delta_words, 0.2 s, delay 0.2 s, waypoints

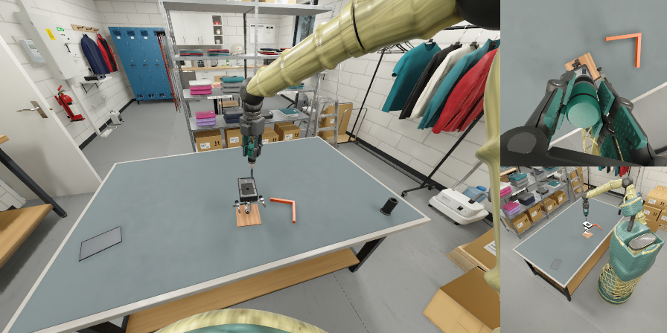R 7 356 586, 0 100 1, 82 1 -57, 32. Base. Head 11 36. Camera 708, 0 59 81, 100 0 0

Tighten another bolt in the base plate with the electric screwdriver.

R down 4 cw 1 close 22 B500500500
